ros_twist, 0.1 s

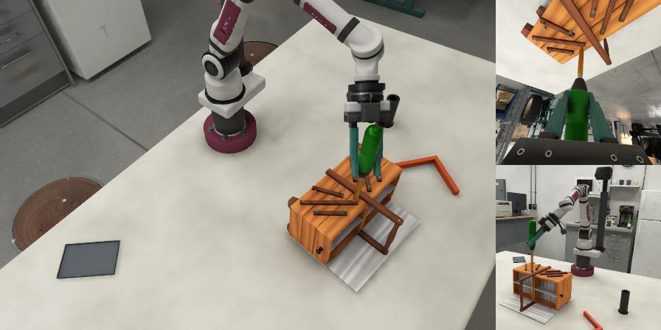R 493 -105 295, 43 -53 -73, 77 63 0, 32. Camera 645 -603 921, -44 45 -78, 77 64 -6

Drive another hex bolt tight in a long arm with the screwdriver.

twist: {linear: {x: 0.000, y: 0.006, z: -0.016}, angular: {x: 0.00, y: 0.00, z: 0.00}}
gripper: {position: 0.001}
